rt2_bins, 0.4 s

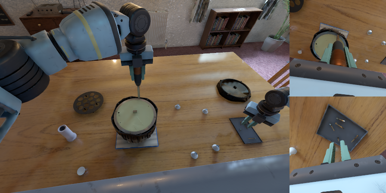R 387 -562 64, 0 0 -100, -75 -66 0, 16. L 543 -29 298, 1 0 -100, 0 -100 0, 30. Base. Camera 149 -10 626, 65 -8 -75, -12 -99 0

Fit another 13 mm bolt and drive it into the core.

0 128 128 128 128 128 128 217 128 129 126 128 128 128 255 128 128 128
